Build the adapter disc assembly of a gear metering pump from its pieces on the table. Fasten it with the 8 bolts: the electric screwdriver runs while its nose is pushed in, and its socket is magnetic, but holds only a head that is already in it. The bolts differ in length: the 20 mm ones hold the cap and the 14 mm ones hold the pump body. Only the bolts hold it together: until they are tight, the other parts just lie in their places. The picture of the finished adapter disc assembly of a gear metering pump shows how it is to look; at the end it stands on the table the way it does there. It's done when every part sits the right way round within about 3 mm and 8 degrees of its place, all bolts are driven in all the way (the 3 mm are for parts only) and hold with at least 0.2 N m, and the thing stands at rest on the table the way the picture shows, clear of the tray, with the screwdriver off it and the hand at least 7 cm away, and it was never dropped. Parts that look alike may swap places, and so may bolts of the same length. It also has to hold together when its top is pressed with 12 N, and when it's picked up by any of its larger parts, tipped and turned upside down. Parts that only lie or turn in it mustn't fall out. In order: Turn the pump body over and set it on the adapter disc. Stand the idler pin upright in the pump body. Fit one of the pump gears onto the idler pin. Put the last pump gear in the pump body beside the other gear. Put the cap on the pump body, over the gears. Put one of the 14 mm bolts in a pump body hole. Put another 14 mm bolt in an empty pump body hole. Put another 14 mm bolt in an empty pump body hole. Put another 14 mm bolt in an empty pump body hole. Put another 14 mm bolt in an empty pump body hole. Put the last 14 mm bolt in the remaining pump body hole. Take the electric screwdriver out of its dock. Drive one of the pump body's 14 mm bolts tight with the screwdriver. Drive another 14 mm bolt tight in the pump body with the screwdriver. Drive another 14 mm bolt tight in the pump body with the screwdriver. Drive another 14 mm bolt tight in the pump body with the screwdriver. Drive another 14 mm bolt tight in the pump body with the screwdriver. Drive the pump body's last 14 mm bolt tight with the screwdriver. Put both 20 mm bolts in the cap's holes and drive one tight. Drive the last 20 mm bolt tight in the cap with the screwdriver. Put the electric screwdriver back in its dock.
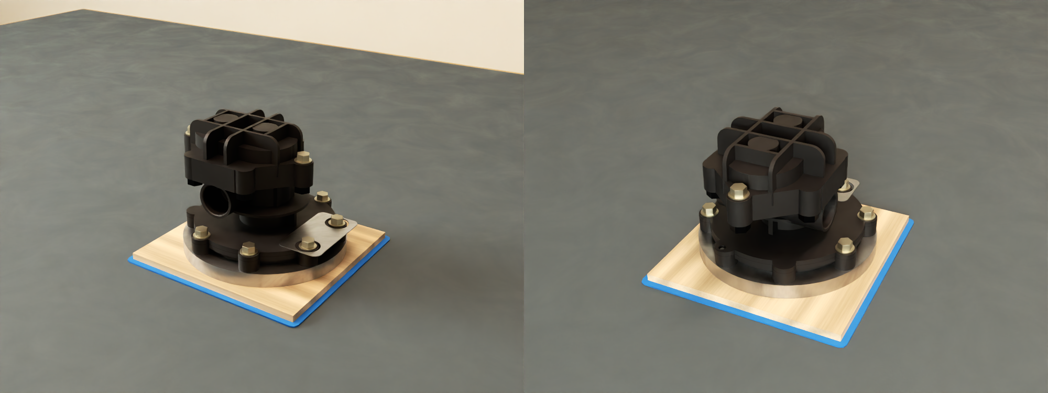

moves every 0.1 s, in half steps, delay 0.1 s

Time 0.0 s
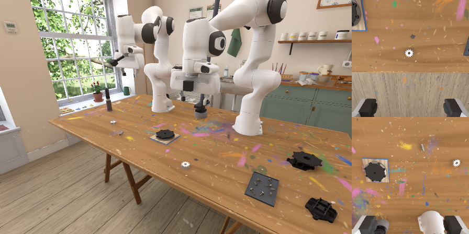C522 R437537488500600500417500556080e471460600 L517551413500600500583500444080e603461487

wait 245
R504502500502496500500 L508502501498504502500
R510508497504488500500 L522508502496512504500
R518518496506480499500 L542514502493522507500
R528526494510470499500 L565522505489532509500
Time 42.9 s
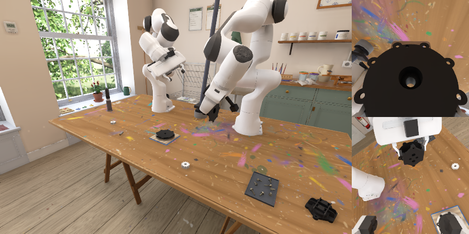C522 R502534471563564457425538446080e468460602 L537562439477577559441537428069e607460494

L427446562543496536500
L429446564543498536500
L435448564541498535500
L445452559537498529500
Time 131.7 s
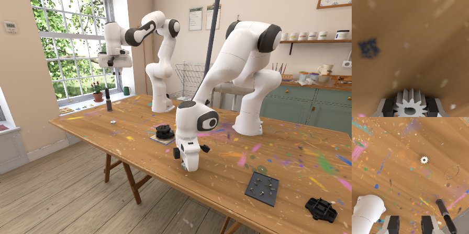C522 R406540525500600500400500498026e482463615 L511624406500600500524500403036e579489445

R496522500500498500500 L500474500
R490544499 L497454506e521474514
R484566497502498500500 L491440517500498500500
R480584496502496498526 L481436536502494500500
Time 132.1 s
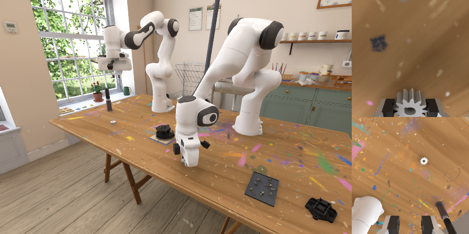C522 R405546525500600500400500497026e481463614 L510617407500600500524500403036e581486447

R478594496500494498500 L467440561502490500500
R476600498500494500500 L459450582500488498500
R476602500500494500500 L456458592500488498500
R476602500498494498500 L456462592500488500500
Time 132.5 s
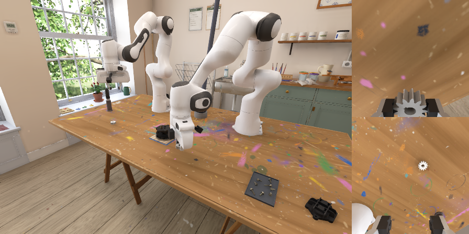C522 R400566524501600502400501493052e472460604 L503605421500600500532500405036e583478456

R476600498496490498500 L456462594500488500500
R474598498496488498500 L456462594500486500500
R474598498496484500500 L454464592502486500500
R472596498496484502500 L454466592502488500500
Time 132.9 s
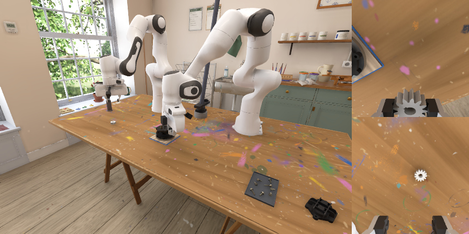C522 R395587524503600500401503485052e458460590 L494598440500600499542499409036e581473466

R474594500498486504500 L453464590500488500500
R478588502500490504500 L453468590500488500500
R484576501500494504500 L455476586500488500500
R490560499500496504500 L462494575502490500500
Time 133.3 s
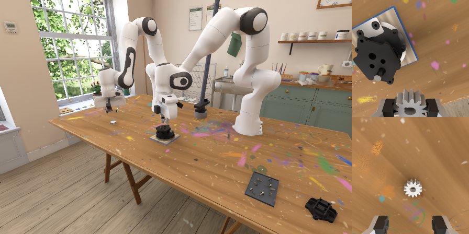C522 R390606524502600500403502476052e444466575 L484591459500600499550500414036e579471474

R494544499 L474524552502494500500
R498528500 L486542527500496500500
R500514500 L497544510
L500528502
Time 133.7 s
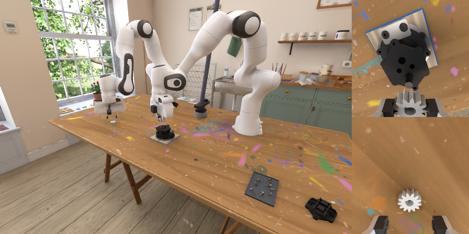C522 R389614524501600500403501475052e437471568 L479596469501600500554499416036e574474475

R500500500 L502514498
L500504500
hold
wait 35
L500504500
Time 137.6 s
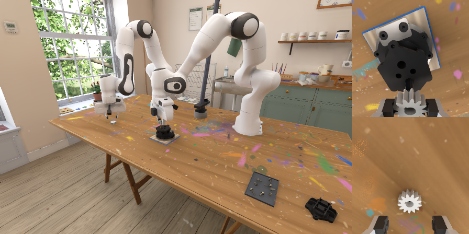C522 R389614524500600500403500475052e437471568 L479598469500600500554500416036e572476474

L500514502502500500500
L500516502
L500512500
hold
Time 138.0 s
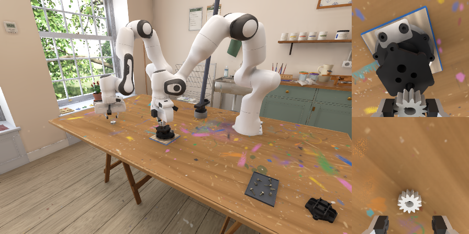C522 R389614524500600500403500475052e437471568 L479601469500600500554500416036e571477473

L500504500
L500504500
L500506500
hold
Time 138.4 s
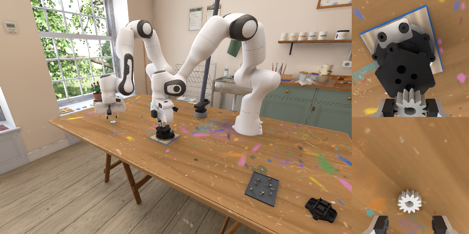C522 R389614524500600500403500475052e437471568 L479602469500600500554500416036e571477473

hold
hold
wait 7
L500502500
L500508500
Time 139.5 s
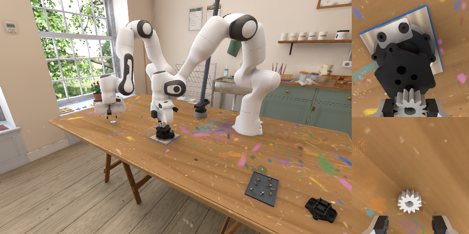C522 R389614524500600500403500475052e437471568 L479602469500600500554500416036e570477473

L500512500
L500516500
L500516502
L502516502
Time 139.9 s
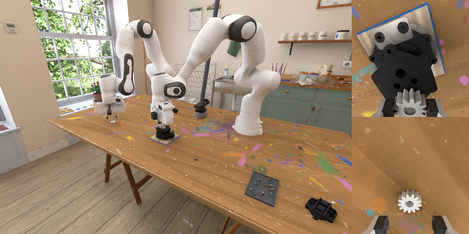C522 R389614524500600500403500475052e437471568 L479605469500600500554500416036e569478472

L500512500
L500508500
L500504500
L500502500
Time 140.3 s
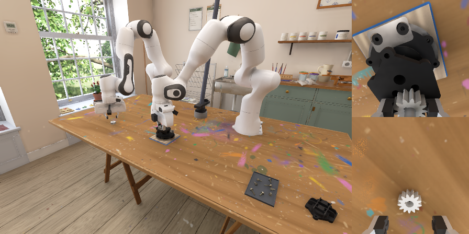C522 R389614524500600500403500475052e437471568 L479607469500600500554500416036e568480471

hold
L500502500
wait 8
L500502500500500500515
L500502500500500500511
hold
hold
hold
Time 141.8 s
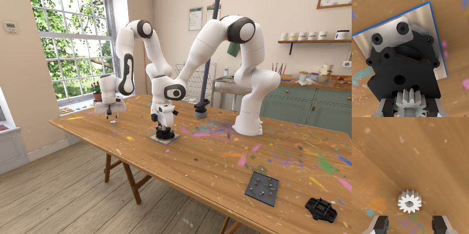C522 R389614524500600500403500475052e437471568 L479607469500600500554500416036e568480471

hold
hold
hold
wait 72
R500510502500494500500 L500490500
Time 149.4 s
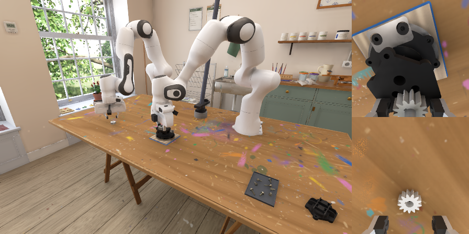C522 R389614524500600500403500475052e437471568 L479607469500600500554500416047e568480471

R500524504500488500500 L500476500
R500534504500488500500 L500460500
R500534502500492500500 L500450502
R500530502 L500446502
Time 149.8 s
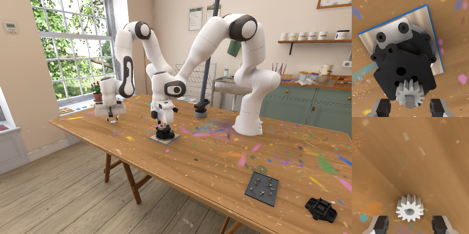C522 R389619525500600500405501468052e434473566 L480601469500600500554500416047e570478472

R500528500 L500446502
R500518500 L500458500
L500468500
L500484498
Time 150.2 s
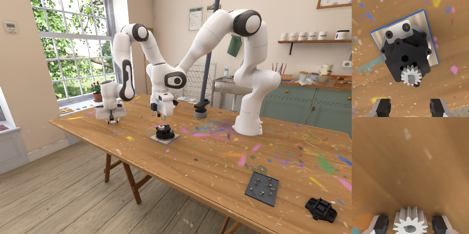C522 R389624525501600500406501467052e430477562 L479591470500600500554500416047e576473476

R500500500
L500500500
hold
hold
hold
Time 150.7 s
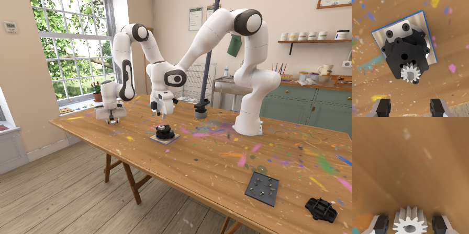C522 R389624525500600500406500467052e430477562 L479590469500600500554500416047e577472477

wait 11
R500500500500500500460
R500500500500500500460
R500500500500500500460
R500500500500500500463
hold
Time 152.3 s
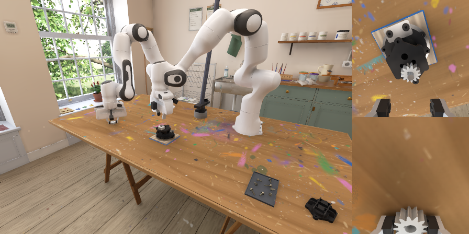C522 R389624525500600500406500467036e430477562 L479590469500600500554500416047e577472477

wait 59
R500494500 L504500496
R500478500 L515502485500500502500
R504458498 L529502467498500504500
R515442491500504500500 L548504450499500506500
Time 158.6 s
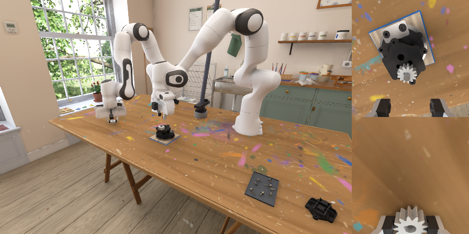C522 R389621525500600500406500467036e431476563 L482590467499600500554501416047e577472477

R533438481500508500500 L563504436499500508500
R559448467500514500500 L574506427497498508500
R579464459500520500500 L576508425497498508500
R592474454502522500500 L578510423497500508500
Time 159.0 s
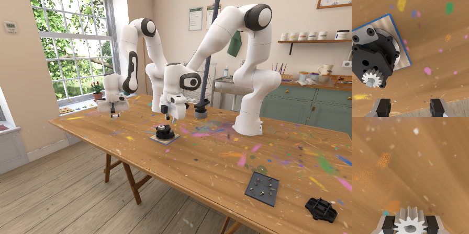C522 R398610520500600500403500475036e442468570 L495591454493600498554502416047e585468478

R596476454502524498500 L580510423499500508533
R598476450500524498500 L582510425499498508500
R596476450500524498500 L580510425497498508500
R598476448500522500500 L580508423497498508500
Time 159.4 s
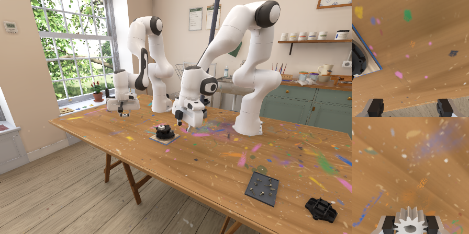C522 R418604510500600500400500494036e451465572 L512593438487599497554505416071e592465478

R600474447500522500500 L580506423497498506500
R600474447500522498500 L580506423497498506500
R598474450498524498500 L578504423497498506500
R596476450500524498500 L576508423498498504500
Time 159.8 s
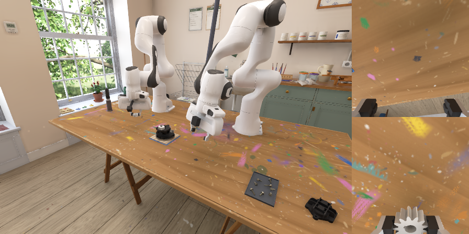C522 R437600500500600500400500509036e458463574 L527594424481598496554506416080e596464477

R596476450500524498500 L574510421498498504500
R594478448500522498500 L576512421
R594476448500522498500 L578510421498498502500e525508464
R594474450500524498500 L578508423500496500500
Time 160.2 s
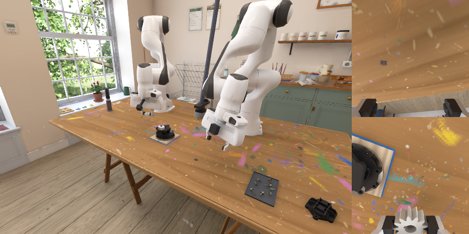C522 R459594488500600500404500529036e463463573 L545597405478597495554508416080e600465472

R594474450500524500500 L576508421502496498500
R590484452500522500500 L573512418503496492500
R581500459500518498500 L575516415505494486500
R558526473498512498500 L575516417506492477500
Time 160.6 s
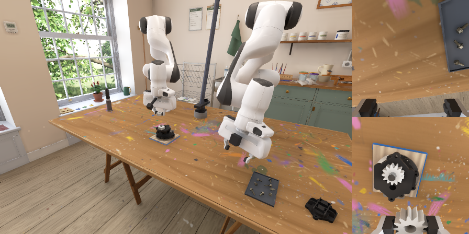C522 R479590478500600500411500546036e467465569 L561599388481598496557507418080e605468463

R533546485498508498500 L578516423508494473500
R512550495 L582512429506496475500
R502538498 L589510434504498482500
R498520500 L593504440503500488500
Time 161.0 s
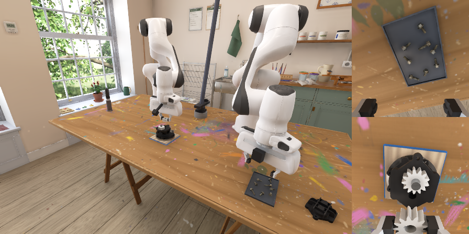C522 R485598475501600500414501550036e468469561 L578602372498600501560502420080e606472454

L598502444
L600500445498500498500
L600504447498500500500
L598504450498502502500
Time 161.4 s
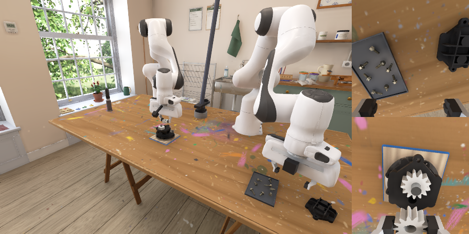C522 R485600475501600499413501550036e467469559 L598603361502600502560500420080e611476449

L590508454498502502500
L573522464496502502500
L550536476
L525540490
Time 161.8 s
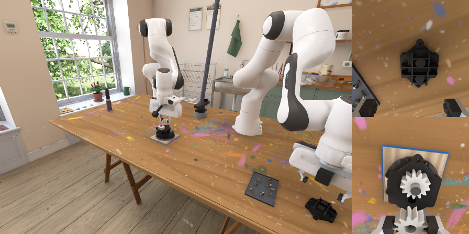C522 R485600476501600499413501550036e467469559 L616606352500600500558500419080e617480443

L504534498
hold
L498506500
hold
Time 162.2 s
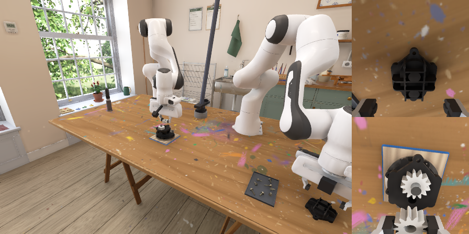C522 R485600476501600499413501550036e467469559 L618612351500600500559500419080e619484439

hold
hold
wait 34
R500508500
R500518502500498502500
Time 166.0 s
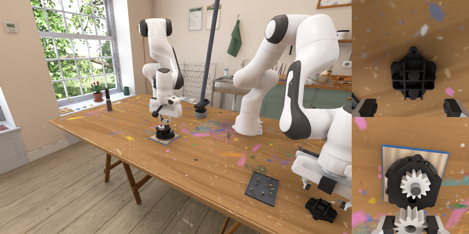C522 R485600475501600499413501550036e467469559 L618611351500600500559500419080e619484439

R500522504
R500516502
R500512502
R500512500
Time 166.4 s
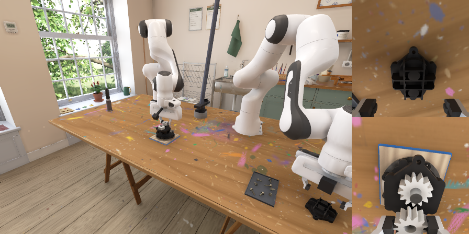C522 R485604476500600500413500549036e468471556 L618611351500600500559500419080e619484439

R500512500
R500512500
R500508500
R498506500
